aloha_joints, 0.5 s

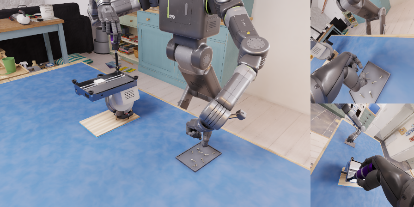R joints 68 34 -49 110 84 -84 -3, 419 -58 336, -2 2 -100, 34 94 2, 28, tips 15 27 124, 23 71 125, 5 70 125, -10 43 56, -22 42 51. L joints 56 50 -71 47 110 -94 -132, 408 419 36, -2 -3 -100, 54 84 -3, 4, tips 18 -33 106, 18 -61 108, 6 -43 74, -10 -40 66, -21 -39 60. Torso joints 346. Base. Camera 1058 834 621, -62 -62 -49, -71 70 0
[0.969, 0.869, -1.244, 0.816, 1.919, -1.639, -2.305, 0.04, 0.018, -0.033, 0.106, 0.018, -0.061, 0.108, 0.006, -0.043, 0.074, -0.010, -0.040, 0.066, -0.021, -0.039, 0.060, 1.186, 0.600, -0.852, 1.923, 1.460, -1.466, -0.053, 0.29, 0.015, 0.027, 0.124, 0.023, 0.071, 0.125, 0.005, 0.070, 0.125, -0.010, 0.043, 0.056, -0.022, 0.042, 0.051, 0.346, 0.000, 0.000, 0.000]

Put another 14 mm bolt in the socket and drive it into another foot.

[0.969, 0.870, -1.244, 0.818, 1.919, -1.639, -2.305, 0.04, 0.018, -0.033, 0.107, 0.018, -0.061, 0.108, 0.006, -0.044, 0.074, -0.010, -0.040, 0.065, -0.021, -0.039, 0.060, 1.180, 0.603, -0.856, 1.929, 1.454, -1.462, -0.053, 0.14, 0.018, 0.058, 0.112, 0.022, 0.056, 0.120, 0.006, 0.056, 0.120, -0.010, 0.042, 0.056, -0.022, 0.042, 0.051, 0.346, 0.000, 0.000, 0.000]
